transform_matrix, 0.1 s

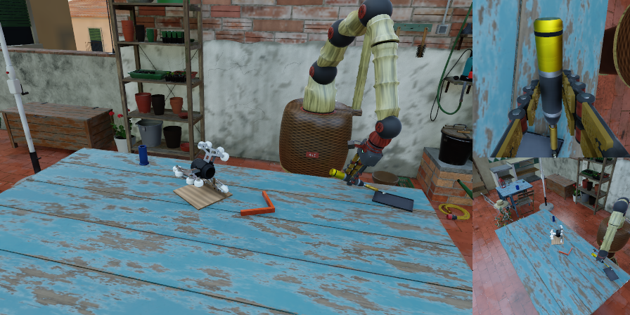R 445 159 88, -31 -28 -91, -92 -16 36, 30. Base. Camera 1643 -17 664, -89 -22 -41, -25 97 2
matrix: 0.251 -0.917 -0.311 0.445 -0.945 -0.163 -0.282 0.159 0.208 0.365 -0.908 0.088; gripper: 0.030
base: 0.000 0.000 0.000

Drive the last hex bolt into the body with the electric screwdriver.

matrix: 0.251 -0.916 -0.312 0.444 -0.945 -0.163 -0.282 0.165 0.207 0.366 -0.907 0.086; gripper: 0.000
